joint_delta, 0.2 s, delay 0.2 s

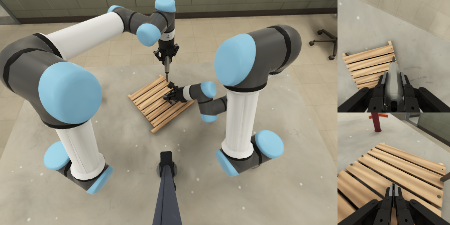R joints 18 29 144 211 55 143, 403 -19 52, 29 71 -64, 92 -38 0, 2. L joints 31 21 84 106 90 53, 532 -27 214, 1 -1 -100, 37 -93 1, 27. Camera -97 -3 844, 45 -2 -89, -5 -100 0

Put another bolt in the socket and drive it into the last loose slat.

R500509500509501501498 L499505500501498499490
